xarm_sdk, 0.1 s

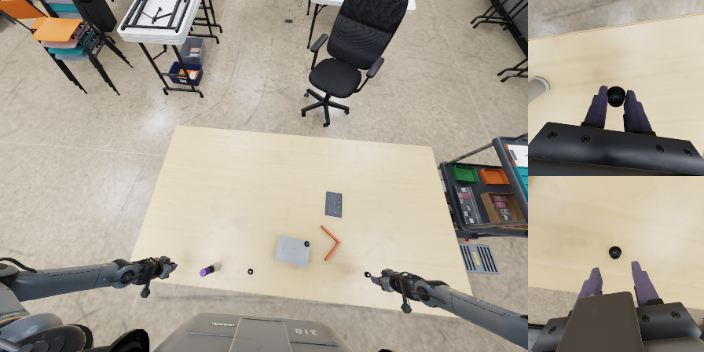R 106 -552 99, 0 0 -100, 34 -94 0, 48. L 91 443 112, 1 -1 -100, 34 94 -1, 27. Base. Camera 216 4 1056, 36 2 -93, 7 -100 0
right.set_servo_cartesian([106.2, -551.9, 98.8, 179.8, -0.2, 20.0])
right.set_gripper_position(431)
left.set_servo_cartesian([91.4, 443.2, 112.2, -179.7, 0.4, 160.1])
left.set_gripper_position(248)
base.move(0.0, 0.0, 0.0)

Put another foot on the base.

right.set_servo_cartesian([106.1, -550.9, 94.8, 179.8, -0.2, 20.0])
left.set_servo_cartesian([91.7, 442.9, 112.0, -179.7, 0.4, 160.3])
left.set_gripper_position(0)
base.move(0.2, 0.0, 0.0)
